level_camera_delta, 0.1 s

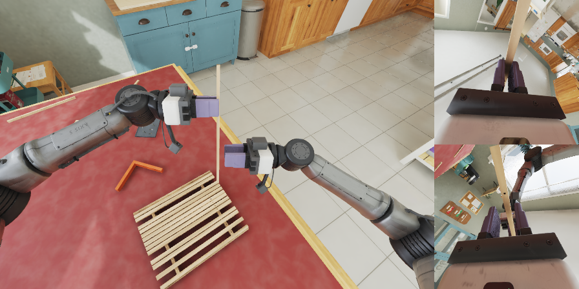R 31 417 267, -100 0 0, 0 -40 -92, 30. L -7 293 320, 100 -1 0, 1 40 91, 11. Base. Head 0 54. Camera 687, 0 81 59, 100 0 0

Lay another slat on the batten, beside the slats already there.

R500500500 L500500500500500500490 E499500
